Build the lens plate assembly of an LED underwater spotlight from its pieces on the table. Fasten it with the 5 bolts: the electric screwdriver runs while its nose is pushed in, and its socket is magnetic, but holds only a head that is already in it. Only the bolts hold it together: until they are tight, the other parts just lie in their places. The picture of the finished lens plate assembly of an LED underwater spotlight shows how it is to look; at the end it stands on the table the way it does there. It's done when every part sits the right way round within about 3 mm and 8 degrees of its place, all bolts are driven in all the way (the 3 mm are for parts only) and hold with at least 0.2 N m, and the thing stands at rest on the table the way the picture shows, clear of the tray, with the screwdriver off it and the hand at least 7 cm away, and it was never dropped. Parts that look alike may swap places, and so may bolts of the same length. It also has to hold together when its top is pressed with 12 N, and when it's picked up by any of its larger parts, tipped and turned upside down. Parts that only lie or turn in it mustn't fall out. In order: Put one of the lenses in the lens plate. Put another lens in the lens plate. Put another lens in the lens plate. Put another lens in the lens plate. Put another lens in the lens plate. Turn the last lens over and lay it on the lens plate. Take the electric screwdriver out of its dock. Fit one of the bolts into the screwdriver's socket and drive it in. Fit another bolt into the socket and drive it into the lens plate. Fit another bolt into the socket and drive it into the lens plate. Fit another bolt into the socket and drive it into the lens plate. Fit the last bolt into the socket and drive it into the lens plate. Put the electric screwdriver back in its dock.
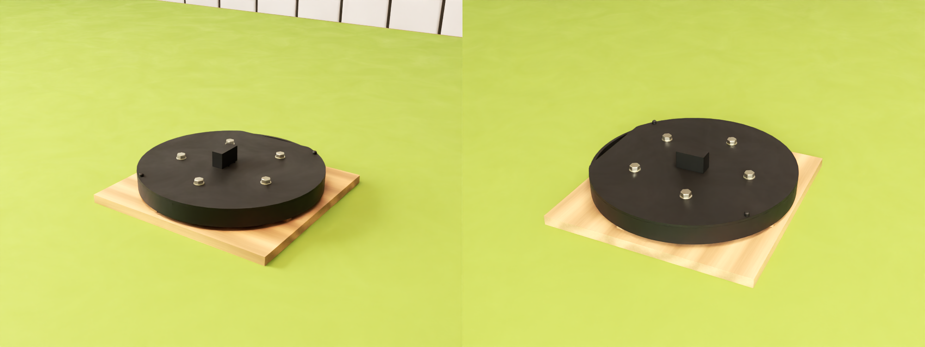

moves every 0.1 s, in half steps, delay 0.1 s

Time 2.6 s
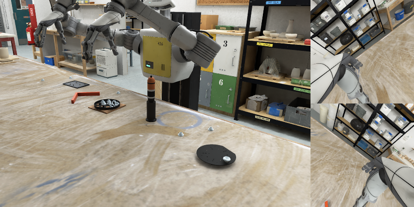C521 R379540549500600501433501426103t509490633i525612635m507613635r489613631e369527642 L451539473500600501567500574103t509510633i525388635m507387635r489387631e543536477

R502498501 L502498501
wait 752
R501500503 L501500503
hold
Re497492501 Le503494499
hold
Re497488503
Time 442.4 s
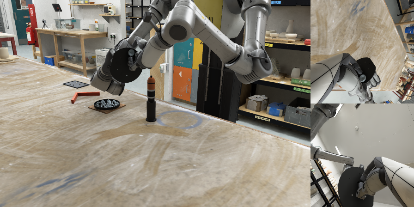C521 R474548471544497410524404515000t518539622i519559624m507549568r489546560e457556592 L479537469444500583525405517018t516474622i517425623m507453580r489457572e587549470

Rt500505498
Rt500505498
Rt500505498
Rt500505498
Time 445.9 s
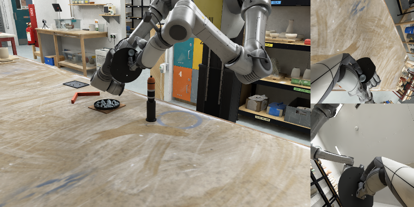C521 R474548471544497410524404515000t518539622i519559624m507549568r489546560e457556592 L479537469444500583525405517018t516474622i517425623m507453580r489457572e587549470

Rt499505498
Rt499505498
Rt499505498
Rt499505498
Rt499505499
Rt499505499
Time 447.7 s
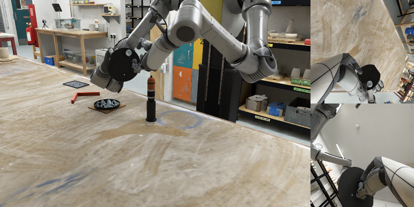C521 R470549478539504408527404508000t518539622i519559624m507549568r489546560e454558606 L485539460446502584526405520018t516474622i517425623m507453580r489457572e590546467

R488518534520522510500t499505498 L491524511471518501500
R488518534520522510500t499505498 L480528526469520502500
R490518535521522511500t499505498 L477530529469522502500
R490516535521522511500t499505498 L479528528469522502500
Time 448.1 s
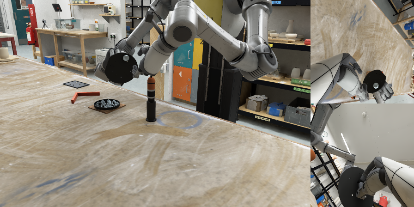C521 R467554485523520405534407489000t518539622i519559624m507549568r489546560e454559620 L483545462458519589531411534018t516474622i517425623m507453580r489457572e587544466

R490516535521522511500t499505499 L479528528469520502500
R492518536521522511500t499505499 L479526530469520502500
R491518533521522511500t499505499 L479526530469522502500
R489516530521522511500t499505498 L479528528469522502500
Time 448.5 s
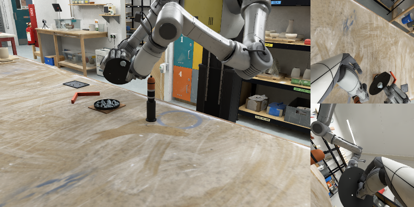C521 R464559492505537407538413468000t518539622i519559624m507549568r489546560e457561632 L479552467471539588539421547018t516474622i517425623m507453580r489457572e582542466

R490516528521522511500t499505498 L479528528469520502500
R492516529523524512500t499505498 L481530529471520503500
R492518529523524512500t499505498 L482530532471520503500
R492518529521522511500t499505498 L482530532468520504500
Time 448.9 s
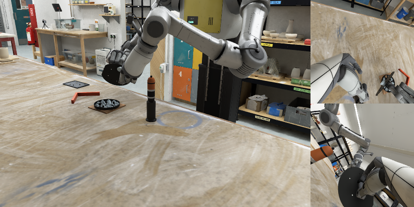C521 R460564498487551415538423448000t518539622i519559624m507549568r489546560e461564640 L475559473484557581548433556018t516474622i517425623m507453580r489457572e578542467

R493518527521522511500t499505498 L481528531468520504500
R490518528522522509500t499505499 L481528529470522505500
R490518528523524507500t499505499 L481526529470522505500
R488520530522524500500t499505498 L481528531470520505500
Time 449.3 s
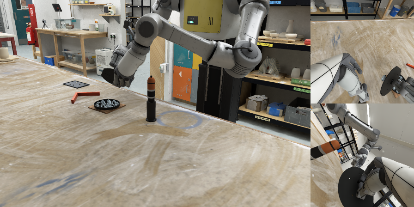C521 R457568504470562428533436431000t518539622i519559624m507549568r489546560e466566643 L471566478494573568560448561018t516474622i517425623m507453580r489457572e574542469

R485520531519524491500t499505498 L480530533471520507500
R485520531517524485500t499505498 L481532531471522507500
R488518530516522483500t499505498 L482532532469522507500
R488518528515522480500t499505498 L484532532469520507500
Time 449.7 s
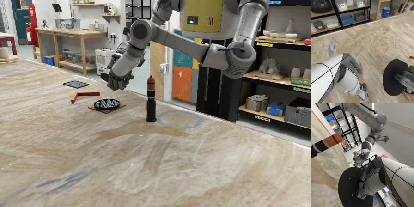C521 R454573511464574443516444418000t518539622i519559624m507549568r489546560e469568645 L466573484500586551571464561018t516474622i517425623m507453580r489457572e571543471

R487518527515522480500t499505498 L484532532471520507500
R487518527517524481500t499505499 L482532532472520505500
R487518527517524481500t499505499 L483530530472520505500
R485518526515522480500t499505499 L486526529474518506500
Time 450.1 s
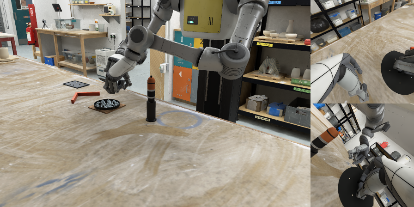C521 R451578517468584457494453412000t518539622i519559624m507549568r489546560e472569645 L462580490503595531581480555018t516474622i517425623m507453580r489457572e568545474

R485518526515522480500t499505498 L487524527476518505500
R485518526515522480500t499505498 L487524525479516504500
R485518526517522481500t499505498 L489522521481514505500
R485518526517522481500t499505498 L493518517483512504500
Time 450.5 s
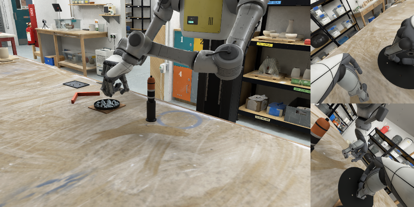C521 R447583523476592471474465410000t518539622i519559624m507549568r489546560e473570644 L459586494503599513588491547018t516474622i517425623m507453580r489457572e566547477

R485518526516524483500t499505498 L496514516485510505500
R485518526514522482500t499505498 L496510514488508504500
R485518526514522482500t498505498 L497510512490506502500
R485516524514520482500t498505499 L498508510493506501500
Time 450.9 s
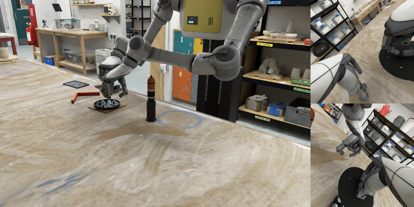C521 R444587529485598484455479413000t518539622i519559624m507549568r489546560e473571642 L457589497501600503591498541018t516474622i517425623m507453580r489457572e564548479

R489516521513518484500t498505499 L499506508495504502500
R487520521512516488500t498505498
R489528521511514489500t498505498
R489534521508510492500t498505498
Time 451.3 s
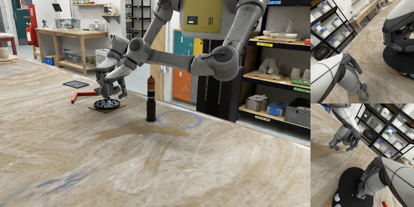C521 R441592534495600494443492418000t518539622i519559624m507549568r489546560e473571641 L456590498500600500592500539018t516474622i517425623m507453580r489457572e564548479

R492538518t498505498
R496536516t498505498
R497532512500500500500t498505498
R499524508t498505498
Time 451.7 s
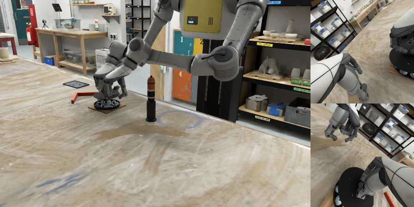C521 R439600538498600496440496420000t518539622i519559624m507549568r489546560e476572644 L456590498500600500592500539018t516474622i517425623m507453580r489457572e564548479

R500514504t498505498
R501506503t498505499
Rt498505499
Rt498505498
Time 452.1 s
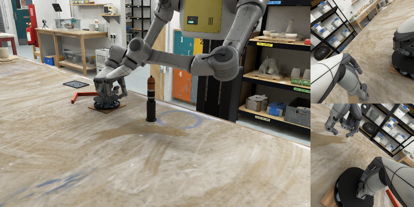C521 R438603539498600496440496420000t518539622i519559624m507549568r489546560e476572645 L456590498500600500592500539018t516474622i517425623m507453580r489457572e564548479

Rt498505498
Rt498505498
Rt498505498
Rt498505498
Rt498505498
Rt498505498
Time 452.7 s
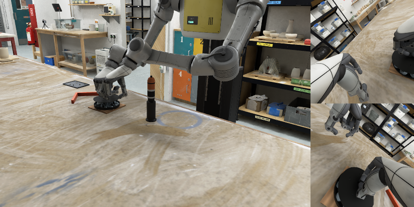C521 R438603539498600496440496420000t518539622i519559624m507549568r489546560e476572645 L456590498500600500592500539018t516474622i517425623m507453580r489457572e564548479

Rt498505498
Rt498505499
Rt498505499
Rt498505498
Rt498505498
Rt498505498
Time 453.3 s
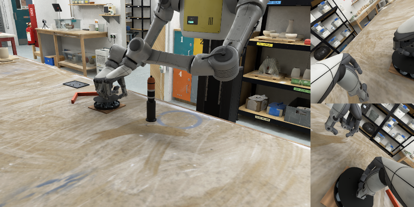C521 R438603539498600496440496420000t518539622i519559624m507549568r489546560e476572645 L456590498500600500592500539018t516474622i517425623m507453580r489457572e564548479

Rt498505498
Rt498505498
Rt498505498
Rt498505498
Rt498505499
Rt498505499
Rt498505498
Rt498505498
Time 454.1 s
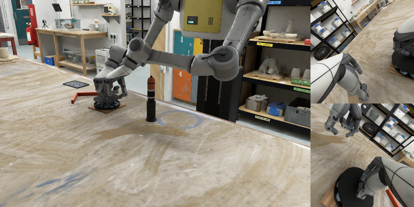C521 R438603539498600496440496420000t518539622i519559624m507549568r489546560e476572645 L456590498500600500592500539018t516474622i517425623m507453580r489457572e564548479

Rt498505498
Rt498505498
Rt498505498
Rt498505498
Rt498505499
Rt498505499
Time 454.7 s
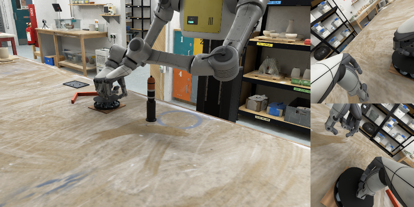C521 R438603539498600496440496420000t518539622i519559624m507549568r489546560e476572645 L456590498500600500592500539018t516474622i517425623m507453580r489457572e564548479

Rt498505498
Rt498505498
Rt498505498
Rt498505498
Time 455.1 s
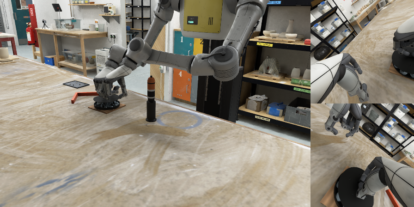C521 R438603539498600496440496420000t518539622i519559624m507549568r489546560e476572645 L456590498500600500592500539018t516474622i517425623m507453580r489457572e564548479

Rt498505498
Rt498505498
Rt498505499
Rt498505499
Rt498505498
Rt498505498
Rt498505498
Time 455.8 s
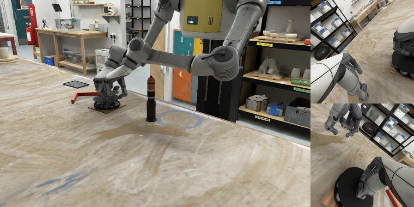C521 R438603539498600496440496420000t518539622i519559624m507549568r489546560e476572645 L456590498500600500592500539018t516474622i517425623m507453580r489457572e564548479

Rt498505498
Rt498505498
Rt498505498
Rt498505499
Rt498505499
Rt498505498
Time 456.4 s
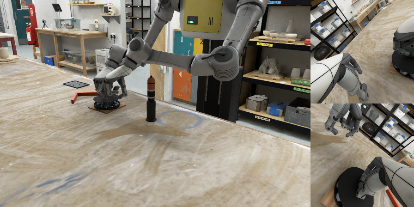C521 R438603539498600496440496420000t518539622i519559624m507549568r489546560e476572645 L456590498500600500592500539018t516474622i517425623m507453580r489457572e564548479

Rt498505498
Rt498505498
Rt498505498
Rt498505498
Rt498505498
Rt498505499
Rt498505499
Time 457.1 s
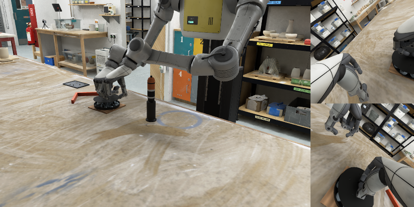C521 R438603539498600496440496420000t518539622i519559624m507549568r489546560e476572645 L456590498500600500592500539018t516474622i517425623m507453580r489457572e564548479

Rt498505498
Rt498505498
Rt498505498
Rt498505498
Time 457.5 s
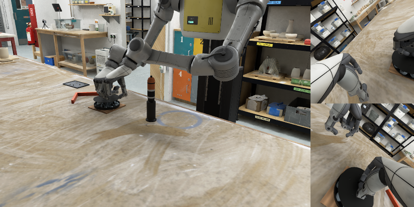C521 R438603539498600496440496420000t518539622i519559624m507549568r489546560e476572645 L456590498500600500592500539018t516474622i517425623m507453580r489457572e564548479

Rt498505498
Rt498505498
Rt498505499
Rt498505499
Rt498505498
Rt498505498
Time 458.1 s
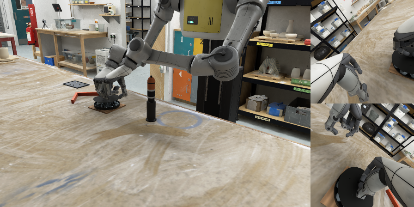C521 R438603539498600496440496420000t518539622i519559624m507549568r489546560e476572645 L456590498500600500592500539018t516474622i517425623m507453580r489457572e564548479

Rt498505498
Rt497505498
Rt497505498
Rt497505498
Rt497505498
Rt497505498
Rt497505499
Rt497505499
Rt497505498
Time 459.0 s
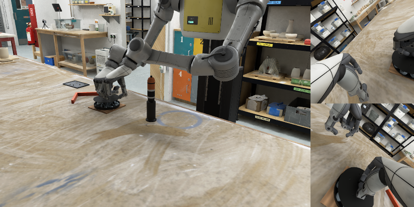C521 R438603539498600496440496420000t518539622i519559624m507549568r489546560e476572645 L456590498500600500592500539018t516474622i517425623m507453580r489457572e564548479

Rt497505498
Rt497505498
Rt497505498
Rt497505498
Rt497505498
Rt497505498
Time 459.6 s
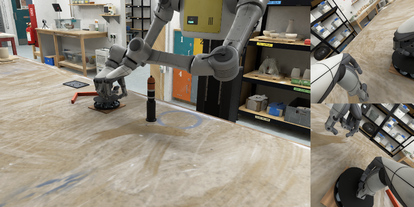C521 R438603539498600496440496420000t518539622i519559624m507549568r489546560e476572645 L456590498500600500592500539018t516474622i517425623m507453580r489457572e564548479

Rt497505498
Rt497505499
Rt497505499
Rt497505498i501494497
Rt497505498
Rt497505498
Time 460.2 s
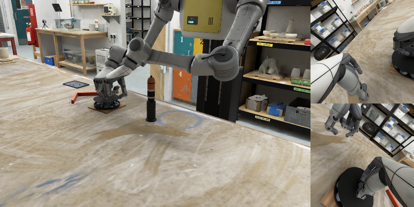C521 R438603539498600496440496420000t518539622i519559624m507549568r489546560e476572645 L456590498500600500592500539018t516474622i517425623m507453580r489457572e564548479

Rt497505498i501495497
Rt497505498
Rt497505498
Rt497505499
Rt497505499
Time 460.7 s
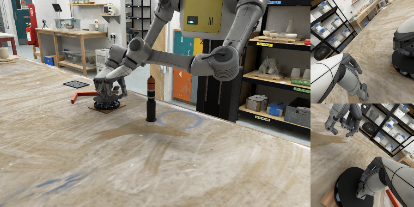C521 R438603539498600496440496420000t518539622i519559623m507549568r489546560e476572645 L456590498500600500592500539018t516474622i517425623m507453580r489457572e564548479

Rt497505499
Rt497505498i501495498
Rt498505498
Rt498505498
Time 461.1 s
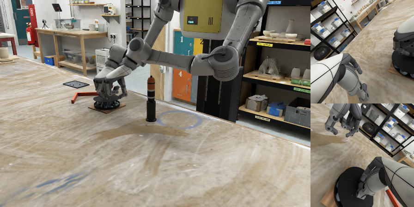C521 R438603539498600496440496420000t518539622i519559624m507549568r489546560e476572645 L456590498500600500592500539018t516474622i517425623m507453580r489457572e564548479

Rt498505498
Rt498505498
Rt498505498
Rt498505498
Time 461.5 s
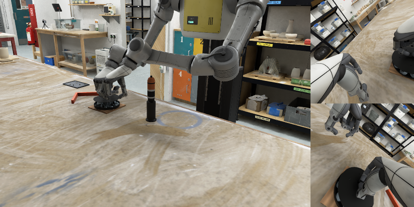C521 R438603539498600496440496420000t518539622i519559624m507549568r489546560e476572645 L456590498500600500592500539018t516474622i517425623m507453580r489457572e564548479

Rt498505499
Rt498505499
Rt498505498
Rt498505498
Rt498505498
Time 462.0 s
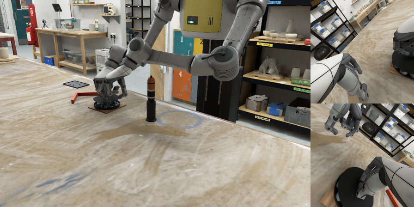C521 R438603539498600496440496420000t518539622i519559624m507549568r489546560e476572645 L456590498500600500592500539018t516474622i517425623m507453580r489457572e564548479

Rt498505498
Rt498505498
Rt498505498
Rt498505499
Rt498505499
Rt498505498
Rt498505498
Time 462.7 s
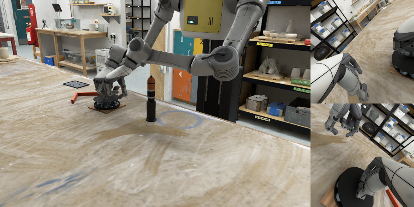C521 R438603539498600496440496420000t518539622i519559624m507549568r489546560e476572645 L456590498500600500592500539018t516474622i517425623m507453580r489457572e564548479

Rt498505498
Rt498505498
Rt498505498
Rt498505498
Rt498505499
Rt498505499
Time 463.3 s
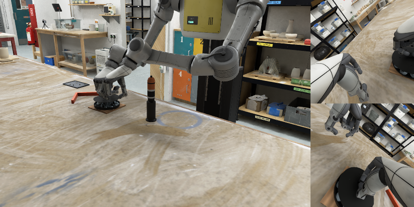C521 R438603539498600496440496420000t518539622i519559624m507549568r489546560e476572645 L456590498500600500592500539018t516474622i517425623m507453580r489457572e564548479

Rt498505498
Rt498505498
Rt498505498
Rt498505498
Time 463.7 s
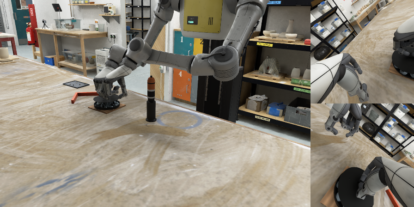C521 R438603539498600496440496420000t518539622i519559624m507549568r489546560e476572645 L456590498500600500592500539018t516474622i517425623m507453580r489457572e564548479

Rt498505498
Rt498505498
Rt498505499
Rt498505499
Rt498505498
Rt498505498
Rt498505498
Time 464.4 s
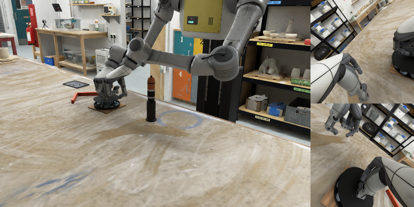C521 R438603539498600496440496420000t518539622i519559624m507549568r489546560e476572645 L456590498500600500592500539018t516474622i517425623m507453580r489457572e564548479

Rt498505498
Rt498505498
Rt498505498
Rt498505499
Rt498505499
Rt498505498
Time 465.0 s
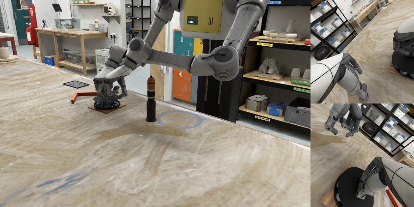C521 R438603539498600496440496420000t518539622i519559624m507549568r489546560e476572645 L456590498500600500592500539018t516474622i517425623m507453580r489457572e564548479

R504500500502500501500t498505498
R503502497504502500500t498505498
R502506496505502498500t498505498
R502506494506502496500t498505498
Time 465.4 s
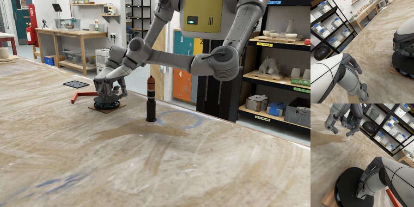C521 R438604538499600499439498420000t518539622i519559624m507549568r489546560e476572643 L456590498500600500592500539018t516474622i517425623m507453580r489457572e564548479

R503508497508504497500t498505498
R503508497508504497500t498505499
R503508497508502497500t498505499
R502504496505502498500t498505498
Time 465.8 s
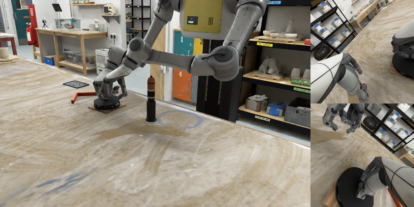C521 R439606538501600504438504422000t518539622i519559624m507549568r489546560e475572640 L456590498500600500592500539018t516474622i517425623m507453580r489457572e564548479

R501502498504502500500t498505498
R503500499503500499500t498505498
Rt498505498
R502498501t498505498
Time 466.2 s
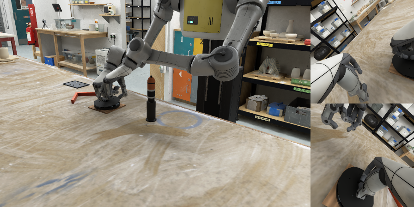C521 R439607538502600506437506422000t518539622i519559624m507549568r489546560e475572639 L456590498500600500592500539018t516474622i517425623m507453580r489457572e564548479

Rt498505498
Rt498505499
Rt498505499
Rt498505498
Rt498505498
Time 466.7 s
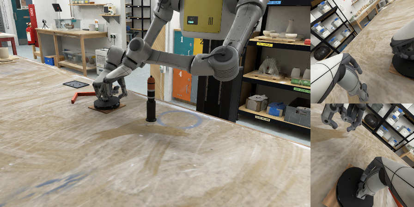C521 R439607538502600506437506422000t518539622i519559624m507549568r489546560e475572639 L456590498500600500592500539018t516474622i517425623m507453580r489457572e564548479

Rt498505498
Rt498505498
Rt498505498
Rt498505498
Rt498505499
Rt498505499
Rt498505498
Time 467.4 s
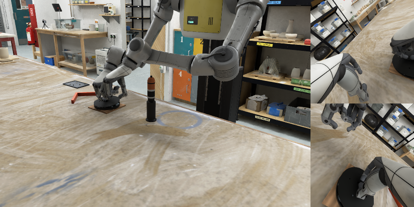C521 R439607538502600506437506422000t518539622i519559624m507549568r489546560e475572639 L456590498500600500592500539018t516474622i517425623m507453580r489457572e564548479

Rt498505498
Rt498505498
Rt498505498
Rt498505498
Rt498505498
Rt498505499
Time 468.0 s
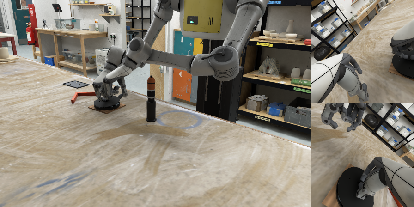C521 R439607538502600506437506422000t518539622i519559624m507549568r489546560e475572639 L456590498500600500592500539018t516474622i517425623m507453580r489457572e564548479

Rt498505499
Rt498505498
Rt498505498
Rt498505498
